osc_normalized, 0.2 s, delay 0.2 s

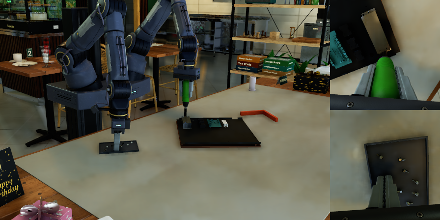R 451 -288 16, -6 -7 -100, -77 64 0, 2. L 453 126 142, 0 -1 -100, -96 -28 0, 31. Base. Camera 1395 -1073 546, -63 71 -30, 75 67 1

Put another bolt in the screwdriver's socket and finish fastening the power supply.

[0.000, 0.000, 0.000, 0.000, 0.000, 0.000, 1.00, 0.000, 0.000, 0.000, 0.000, 0.000, 0.000, 0.99, 0.000, 0.000, 0.000]
